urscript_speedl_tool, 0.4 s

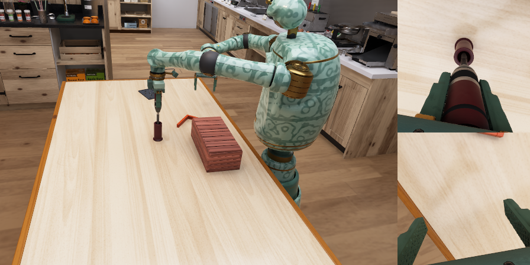R 83 661 1621, 0 100 0, -100 0 -1, 96. L -147 615 1292, 0 100 0, 27 0 -96, 34. Base. Camera 1575, 4 51 86, 100 -7 0

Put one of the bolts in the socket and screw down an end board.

speedl(in_tool([0.000, 0.000, 0.000, 0.00, 0.00, 0.00]), a=5) # right
rq_move(32) # right
speedl(in_tool([0.000, -0.002, -0.160, 0.00, 0.00, 0.00]), a=5) # left
rq_move(255) # left
set_base([0.000, 0.000, 0.000])
